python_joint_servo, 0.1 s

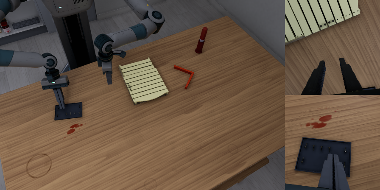R joints 91 45 -124 126 -142 70 -61, 572 -259 39, 47 -10 -87, -33 -94 -8, 2. L joints 72 18 -74 100 -106 102 147, 577 24 121, 0 0 -100, 94 -34 0, 36. Torso joints 688. Base. Camera 1363 -198 1133, -50 27 -82, 46 89 2
right.servo_j([1.584, 0.788, -2.162, 2.195, -2.470, 1.225, -1.069])
right.gripper.move(0.002)
left.servo_j([1.253, 0.314, -1.300, 1.737, -1.853, 1.775, 2.569])
left.gripper.move(0.036)
torso.move(0.688)
base.move(0.000, 0.000, 0.000)

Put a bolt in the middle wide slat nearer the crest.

right.servo_j([1.541, 0.822, -2.066, 2.205, -2.440, 1.158, -0.920])
right.gripper.move(0.000)
left.servo_j([1.246, 0.310, -1.305, 1.733, -1.860, 1.771, 2.578])
